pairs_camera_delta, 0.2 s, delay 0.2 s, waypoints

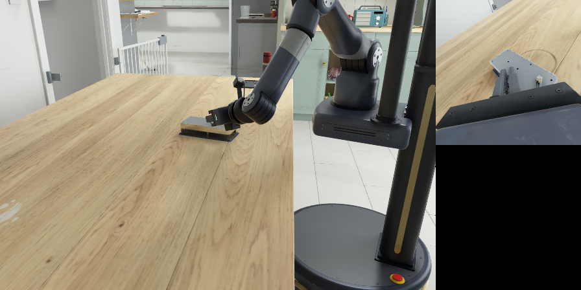R -20 -82 1157, -56 6 82, 80 -23 56, 6. Base. Camera 429, 0 -93 -38

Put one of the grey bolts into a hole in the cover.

position x=+1 y=+8 z=+3 grip=-2 | base forward=+0 left=-1 turn_left=+0.0
